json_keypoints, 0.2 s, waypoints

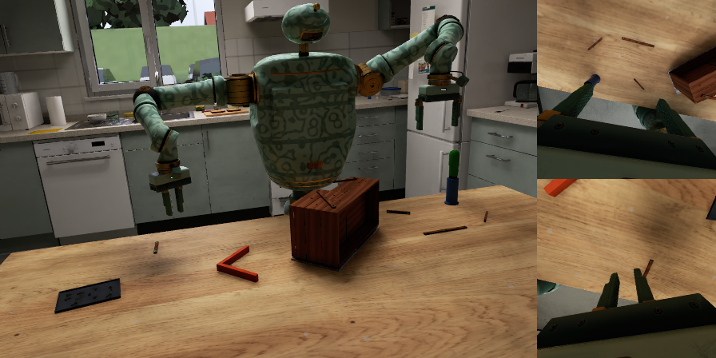R 341 -500 129, -1 0 -100, 49 -87 -1, 26. L 390 327 313, 0 0 -100, 0 -100 0, 110. Base. Camera 1523 -427 538, -94 17 -28, 20 98 -7
{"right": {"points": [342.0, -500.4, 249.1, 329.8, -479.7, 129.2, 352.6, -520.1, 128.9]}, "left": {"points": [389.7, 327.1, 433.0, 389.7, 262.3, 312.9, 389.6, 392.3, 313.1]}, "base": [0.0, 0.0, 0.000]}

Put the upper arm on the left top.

{"right": {"points": [330.9, -525.4, 239.3, 322.4, -503.5, 119.3, 338.0, -547.3, 119.2]}, "left": {"points": [389.9, 327.3, 432.8, 389.9, 262.5, 312.7, 389.8, 392.5, 312.9]}, "base": [0.0, 0.1, 0.000]}
